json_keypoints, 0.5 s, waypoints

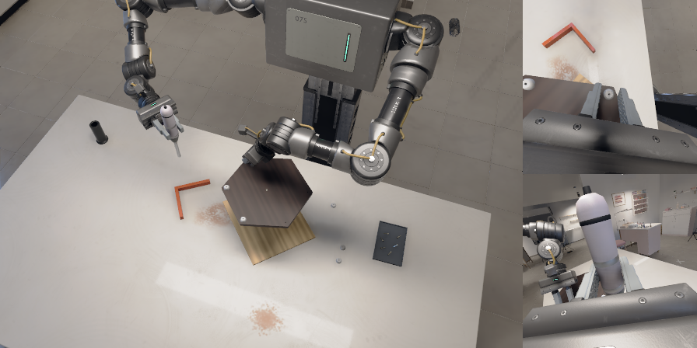R 492 -313 402, 49 87 0, 87 -49 1, 34. L 371 -135 220, -13 -51 -85, -97 25 0, 28. Base. Camera 1138 277 1402, -50 -24 -83, -40 92 -3
{"right": {"points": [432.6, -416.9, 402.2, 468.4, -299.2, 401.9, 515.4, -325.9, 402.3]}, "left": {"points": [387.0, -74.5, 322.3, 348.0, -129.0, 219.9, 394.8, -141.3, 220.0]}, "base": [0.0, 0.0, 0.000]}

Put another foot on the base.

{"right": {"points": [432.5, -416.9, 403.0, 482.8, -307.5, 402.9, 500.2, -317.4, 403.0]}, "left": {"points": [379.8, -24.7, 422.5, 334.7, -76.4, 320.1, 388.5, -93.1, 320.4]}}
